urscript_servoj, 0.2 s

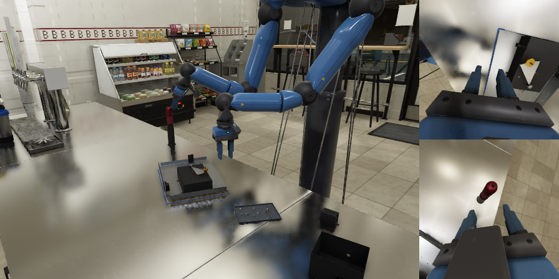R joints 31 10 107 -32 -99 18, 411 -549 257, -5 -57 -82, -84 -41 34, 62. L joints -36 26 66 0 -92 -79, 498 -88 127, 1 0 -100, 91 -42 1, 35. Torso joints 778. Base. Camera 1241 693 597, -61 -72 -35, -76 65 -3
servoj([0.5387, 0.1736, 1.8630, -0.5502, -1.7215, 0.3112]) # right
rq_move(88) # right
servoj([-0.6289, 0.4624, 1.1493, 0.0003, -1.6020, -1.3722]) # left
rq_move(161) # left
set_torso([0.778])
set_base([0.000, 0.000, 0.0000])

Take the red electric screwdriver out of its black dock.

servoj([0.7213, 0.3095, 1.7880, -0.2793, -1.8133, 0.1160]) # right
set_base([0.000, 0.000, -0.0002])
